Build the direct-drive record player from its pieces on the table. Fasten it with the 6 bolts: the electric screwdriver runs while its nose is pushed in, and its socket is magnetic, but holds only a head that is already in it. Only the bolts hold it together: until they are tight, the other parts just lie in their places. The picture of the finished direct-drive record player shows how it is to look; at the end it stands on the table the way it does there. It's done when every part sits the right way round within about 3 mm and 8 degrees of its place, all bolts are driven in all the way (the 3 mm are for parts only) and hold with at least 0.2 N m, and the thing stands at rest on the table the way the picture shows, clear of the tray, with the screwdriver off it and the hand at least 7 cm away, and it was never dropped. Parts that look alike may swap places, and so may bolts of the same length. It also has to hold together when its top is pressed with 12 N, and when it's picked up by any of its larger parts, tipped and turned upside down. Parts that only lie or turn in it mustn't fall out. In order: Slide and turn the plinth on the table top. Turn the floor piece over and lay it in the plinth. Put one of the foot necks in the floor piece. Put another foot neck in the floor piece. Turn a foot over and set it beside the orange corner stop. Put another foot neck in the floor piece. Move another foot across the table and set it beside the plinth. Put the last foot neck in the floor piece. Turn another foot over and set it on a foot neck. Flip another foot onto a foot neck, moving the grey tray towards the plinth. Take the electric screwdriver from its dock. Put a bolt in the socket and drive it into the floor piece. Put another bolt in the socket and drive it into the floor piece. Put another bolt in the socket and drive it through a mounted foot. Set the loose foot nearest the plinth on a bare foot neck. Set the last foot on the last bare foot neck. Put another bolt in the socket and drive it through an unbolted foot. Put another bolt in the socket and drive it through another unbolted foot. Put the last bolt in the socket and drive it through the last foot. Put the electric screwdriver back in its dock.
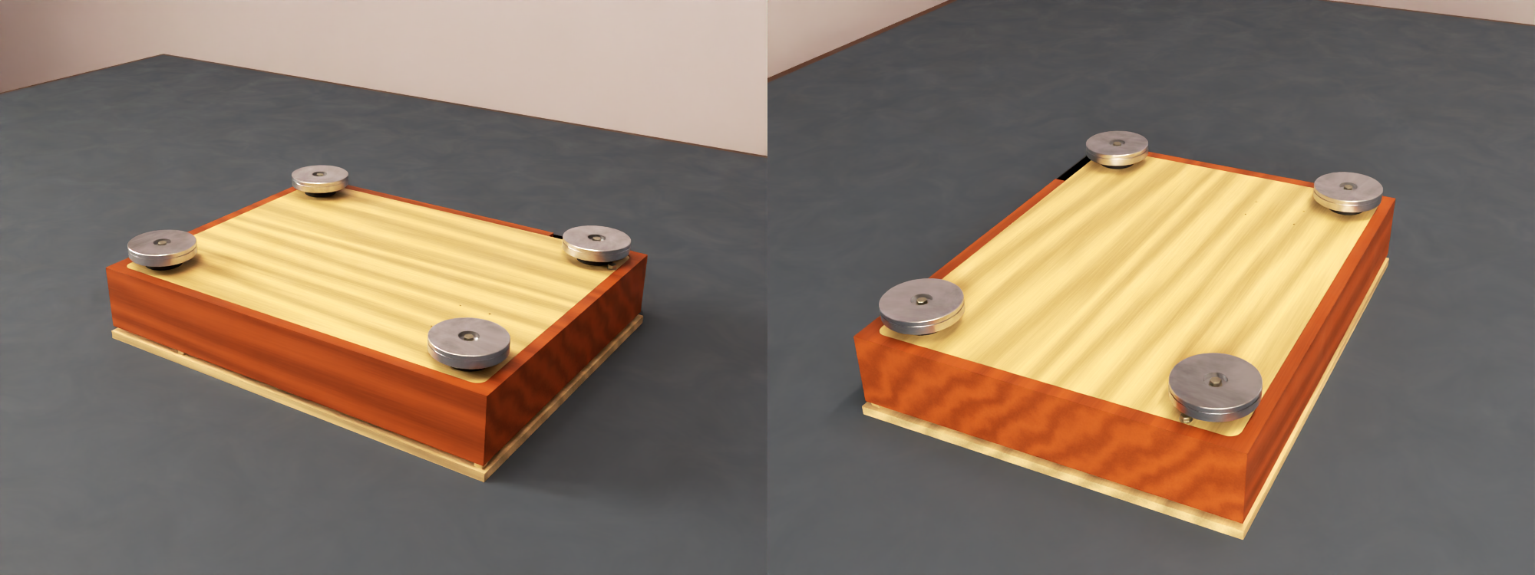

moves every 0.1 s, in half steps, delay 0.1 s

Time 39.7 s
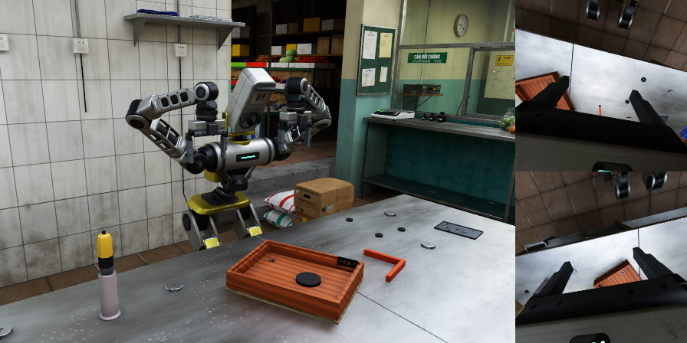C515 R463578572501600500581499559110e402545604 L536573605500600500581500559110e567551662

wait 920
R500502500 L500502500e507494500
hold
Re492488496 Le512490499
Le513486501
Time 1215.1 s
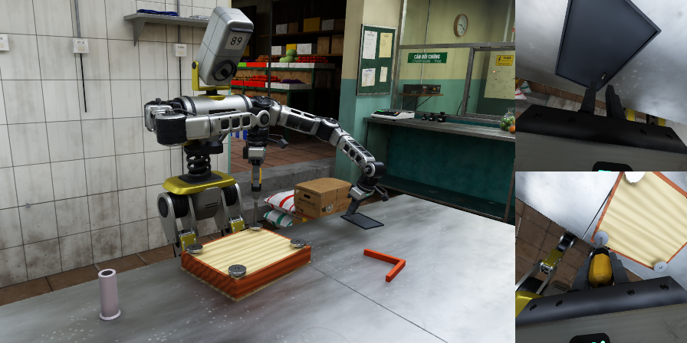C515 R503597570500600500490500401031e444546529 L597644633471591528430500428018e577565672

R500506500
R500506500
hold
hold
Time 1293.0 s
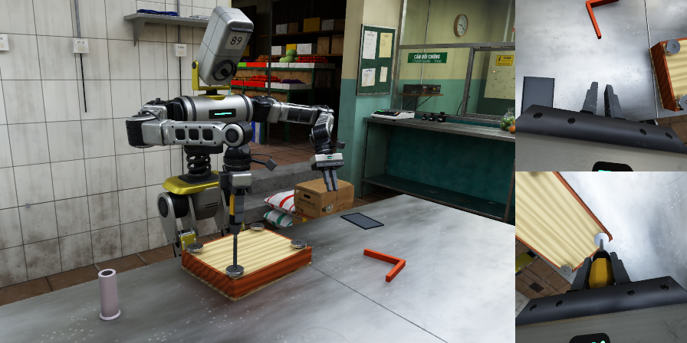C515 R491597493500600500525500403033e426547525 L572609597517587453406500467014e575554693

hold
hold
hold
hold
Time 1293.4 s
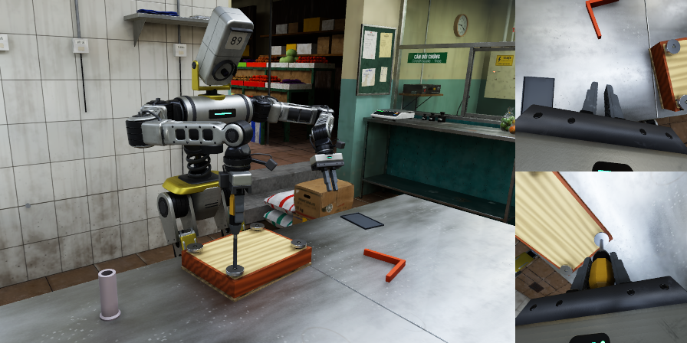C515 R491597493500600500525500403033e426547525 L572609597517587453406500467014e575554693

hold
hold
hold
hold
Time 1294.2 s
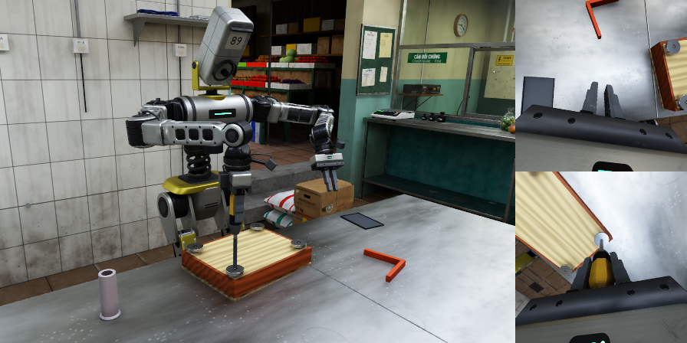C515 R491597493500600500525500403033e426547525 L572609597517587453406500467014e575554693

hold
hold
hold
hold
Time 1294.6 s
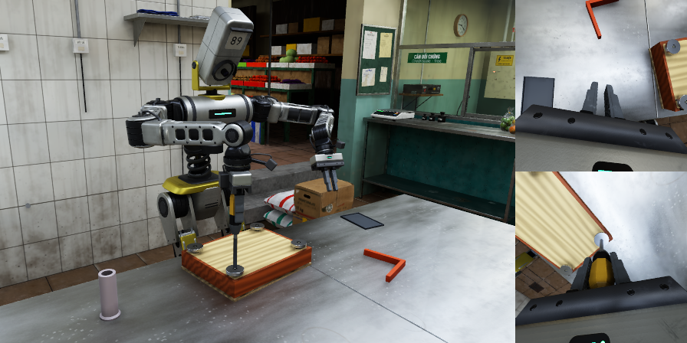C515 R491597493500600500525500403033e426547525 L572609597517587453406500467014e575554693

hold
hold
hold
hold
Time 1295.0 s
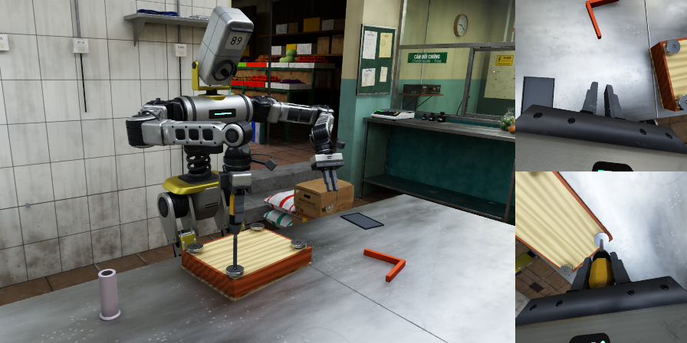C515 R491597493500600500525500403033e426547525 L572609597517587453406500467014e575554693

hold
hold
hold
hold
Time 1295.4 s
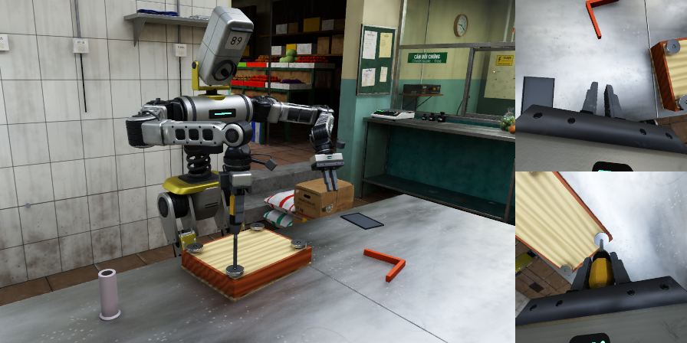C515 R491597493501600500525500403033e426547525 L572609597517587453406500467014e575554693

hold
hold
hold
hold
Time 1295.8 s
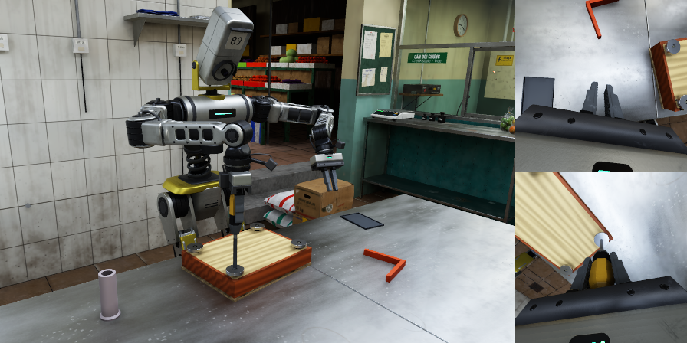C515 R491597493500600500525500403033e426547525 L572609597517587453406500467014e575554693

hold
hold
hold
hold
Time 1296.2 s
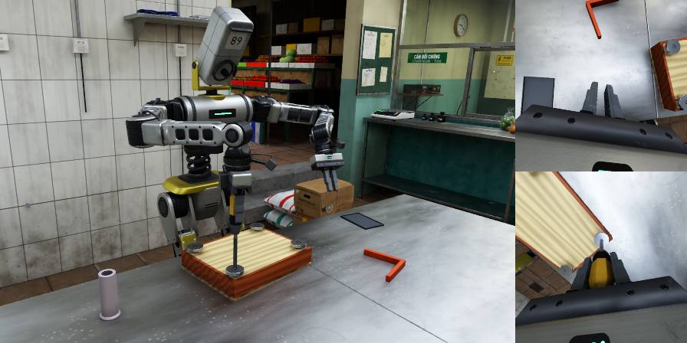C515 R491597493500600500525500403033e426547525 L572609597517587453406500467014e575554693

hold
hold
hold
hold
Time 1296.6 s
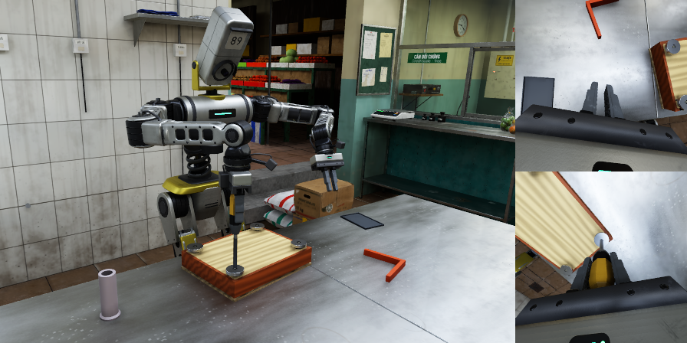C515 R491597493500600500525500403033e426547525 L572609597517587453406500467014e575554693

hold
hold
hold
hold
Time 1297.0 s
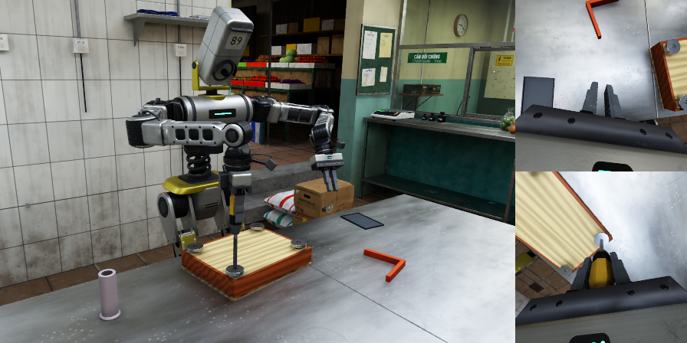C515 R491597493500600500525500403033e426547525 L572609597517587453406500467014e575554693

hold
hold
hold
hold
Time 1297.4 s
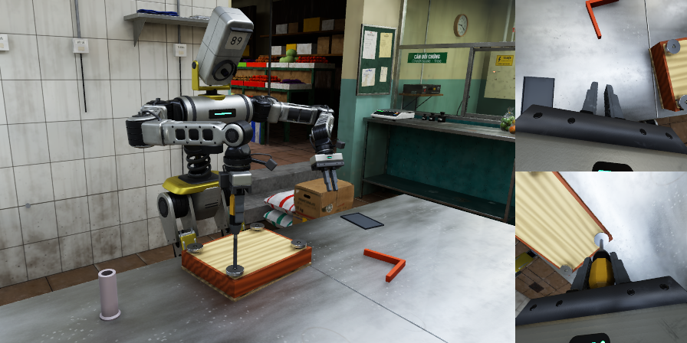C515 R491597493500600500525500403033e426547525 L572609597517587453406500467014e575554693

hold
hold
hold
hold
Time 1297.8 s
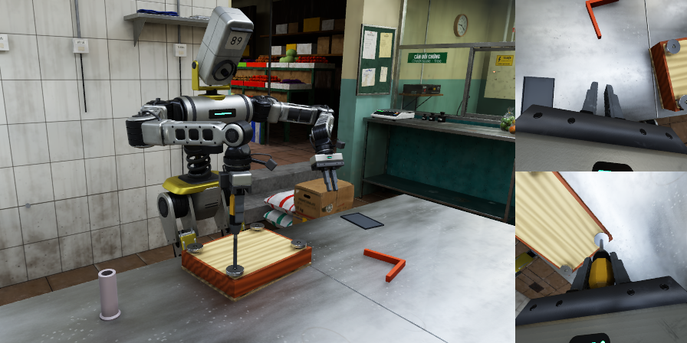C515 R491597493500600500525500403033e426547525 L572609597517587453406500467014e575554693

hold
hold
hold
hold
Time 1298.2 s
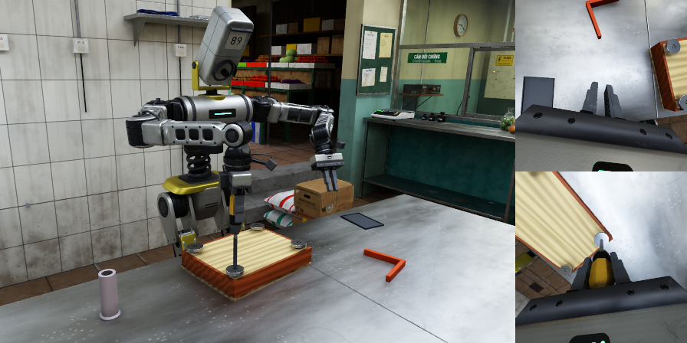C515 R491597493500600500525500403033e426547525 L572609597517587453406500467014e575554693

hold
hold
hold
hold
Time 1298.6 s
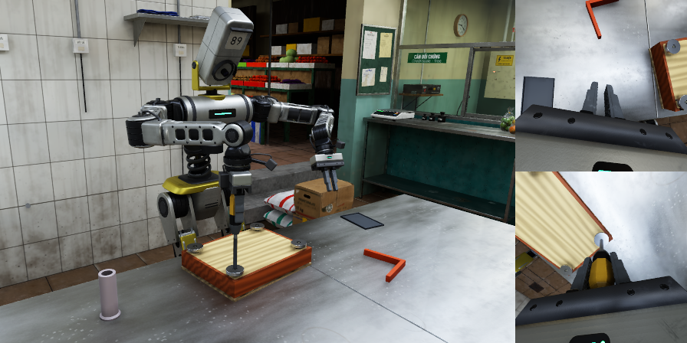C515 R491597493500600500525500403033e426547525 L572609597517587453406500467014e575554693

hold
hold
hold
hold
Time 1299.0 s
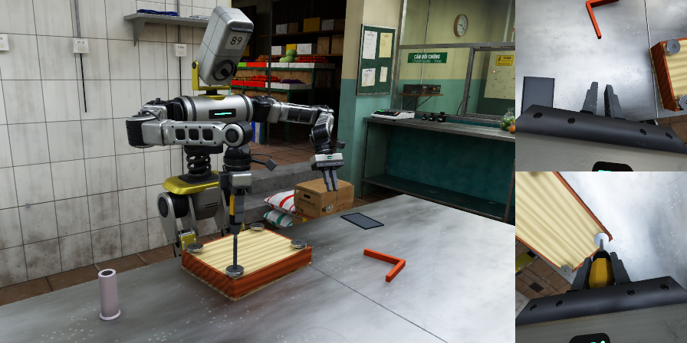C515 R491597493500600500525500403033e426547525 L572609597517587453406500467014e575554693

hold
hold
R500504500
R502498499
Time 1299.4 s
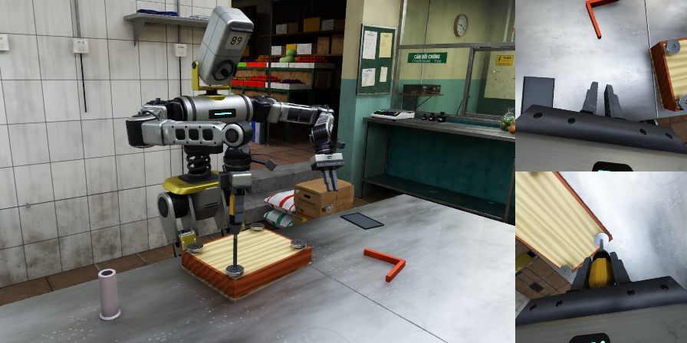C515 R491597493500600500525500403033e426547525 L572609597517587453406500467014e575554693

R502494499
R503494501
R501490502
R500488500
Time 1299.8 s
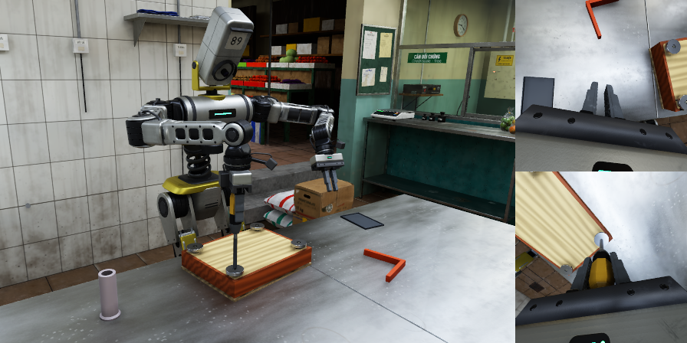C515 R491597493500600500525500403033e426546525 L572609596517587453406500467014e575554693

R500492500
hold
hold
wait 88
R498492501
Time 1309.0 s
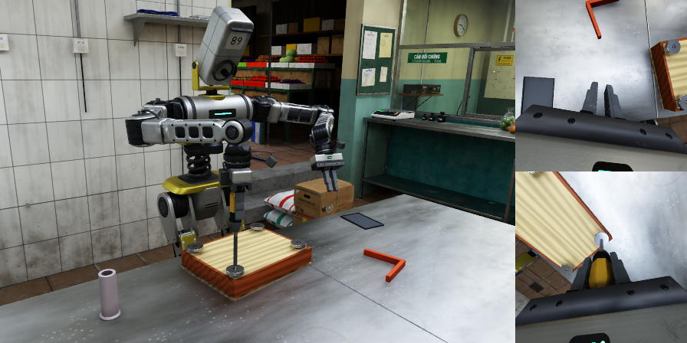C515 R491596493501600500525500403033e425546525 L572609596517587453406500467014e575554693

R497486502
R497478502
R498474501
R500474500
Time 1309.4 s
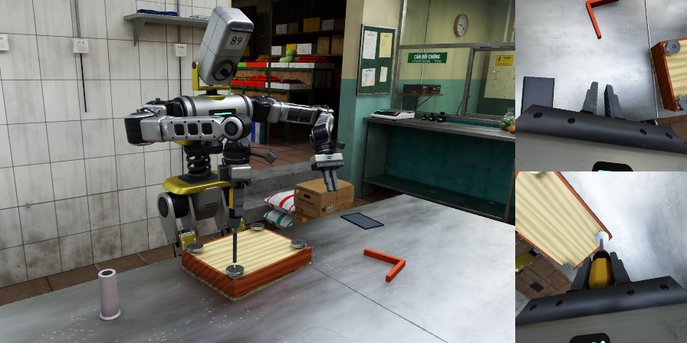C515 R490592494501600500525500403033e425544525 L572609596517587453406500467014e575554693

R500476500
R500476500
R500476500
R500484500
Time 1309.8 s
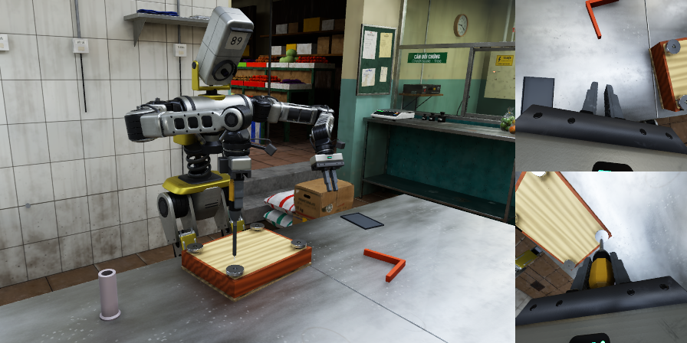C515 R490587494501600500525500403033e425542525 L572609596517587453406500467014e575554693

hold
hold
hold
hold
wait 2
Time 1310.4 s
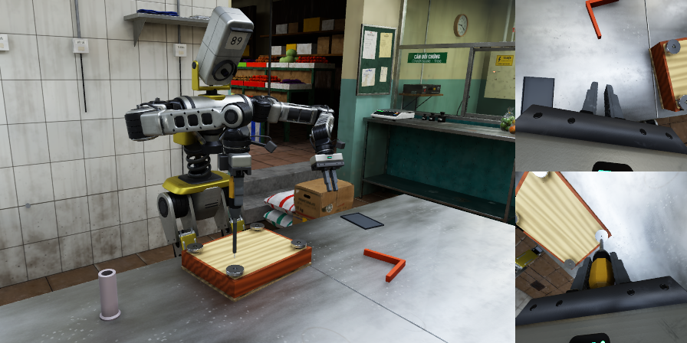C515 R490586494501600500525500403033e425542525 L572609596517587453406500467014e575554693

hold
hold
hold
hold
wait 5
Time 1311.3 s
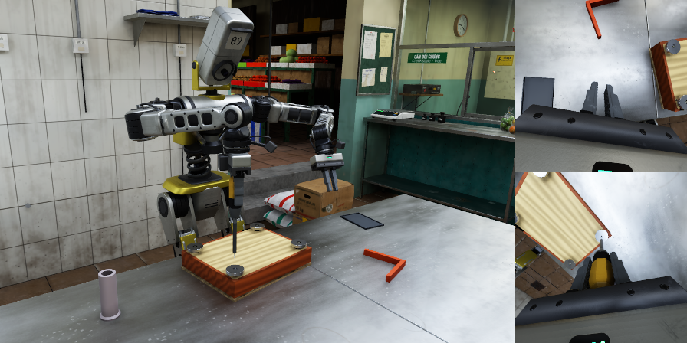C515 R490586494501600500525500403033e425542525 L572609596517587453406500467014e575554693

hold
hold
hold
hold
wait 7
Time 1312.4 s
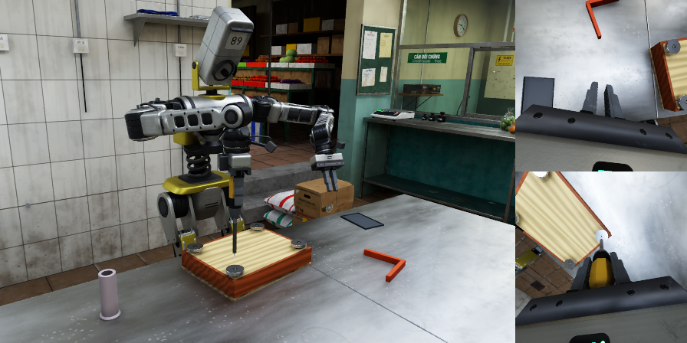C515 R490586494501600500525500403033e425542525 L572609596517587453406500467014e575554693

hold
hold
hold
hold
hold
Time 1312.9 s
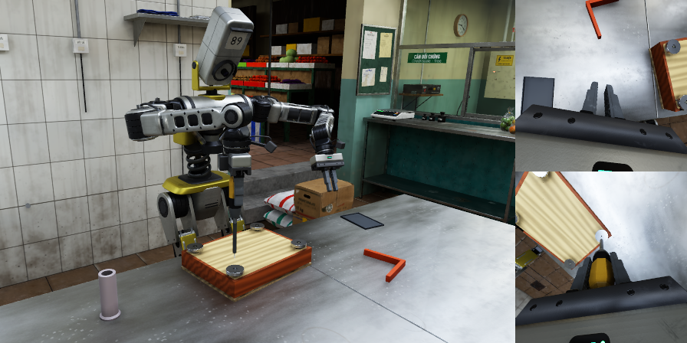C515 R490586494501600500525500403033e425542525 L572609596517587453406500467014e575554693

hold
hold
hold
hold
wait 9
